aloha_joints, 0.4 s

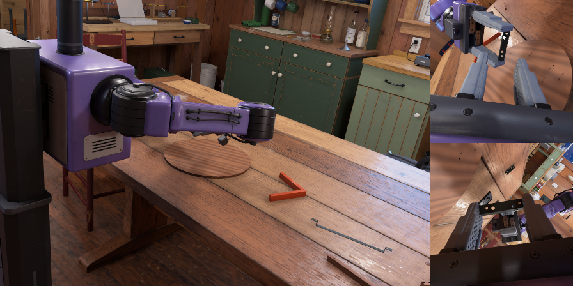R joints 87 37 76 83 -1 -74 -29, 486 -12 116, -36 82 -44, -77 0 64, 55. L joints 80 52 76 92 16 -64 36, 492 67 123, -11 -98 -13, -63 17 -76, 36. Torso joints 662. Base. Camera -475 -987 639, 69 62 -38, 70 -71 12
[1.398, 0.916, 1.329, 1.611, 0.280, -1.110, 0.636, 0.38, 1.525, 0.642, 1.323, 1.453, -0.017, -1.291, -0.509, 0.58, 0.662, 0.000, 0.000, 0.000]

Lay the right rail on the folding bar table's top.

[1.389, 0.849, 1.329, 1.612, 0.270, -1.028, 0.602, 0.16, 1.524, 0.642, 1.323, 1.453, -0.016, -1.292, -0.509, 0.48, 0.662, 0.000, 0.000, 0.000]
